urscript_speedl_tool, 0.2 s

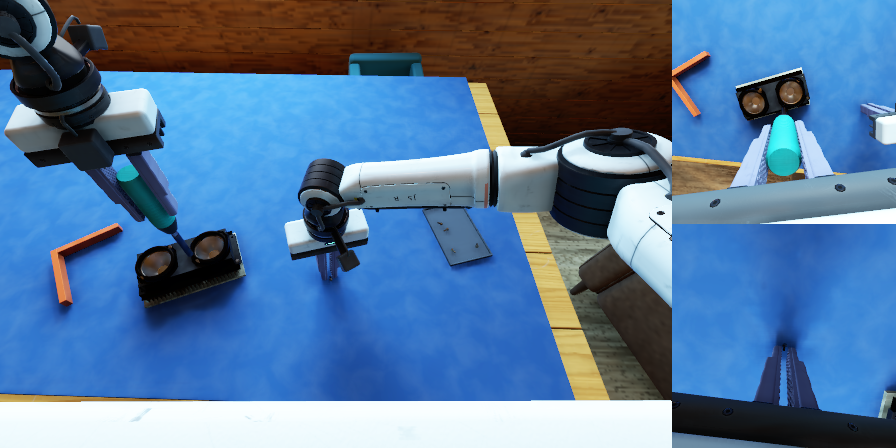R -15 593 286, 0 100 0, -97 0 -24, 9. L -260 372 279, 0 100 0, 97 0 23, 33. Base. Head 0 56. Camera 605, 0 83 56, 100 0 0

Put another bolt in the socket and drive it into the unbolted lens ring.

speedl(in_tool([0.001, -0.002, 0.002, 0.00, 0.00, 0.00]), a=5) # right
rq_move(255) # right
speedl(in_tool([0.000, 0.000, 0.000, 0.00, 0.00, 0.00]), a=5) # left
rq_move(254) # left
set_base([0.000, 0.000, 0.00])
set_head([0.00, 0.00])
